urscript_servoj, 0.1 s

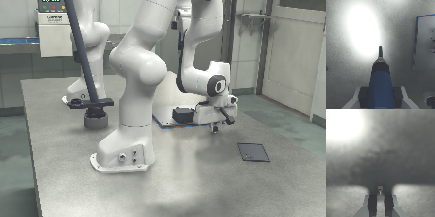R joints 11 22 5 151 -15 7 -68, 448 -226 19, 0 0 -100, -99 -14 0, 10. L joints 43 -17 -30 137 -10 59 8, 508 272 320, 0 0 -100, -20 -98 0, 30. Camera -304 -1487 591, 36 88 -32, 93 -37 3
servoj([0.1845, 0.3829, 0.0896, 2.6331, -0.2640, 0.1304, -1.1832]) # right
rq_move(224) # right
servoj([0.7447, -0.3001, -0.5253, 2.3863, -0.1741, 1.0227, 0.1345]) # left
rq_move(158) # left

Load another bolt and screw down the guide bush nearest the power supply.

servoj([0.1882, 0.3924, 0.0852, 2.6290, -0.2624, 0.1243, -1.1761]) # right
servoj([0.7447, -0.3013, -0.5248, 2.3849, -0.1742, 1.0250, 0.1346]) # left
rq_move(255) # left
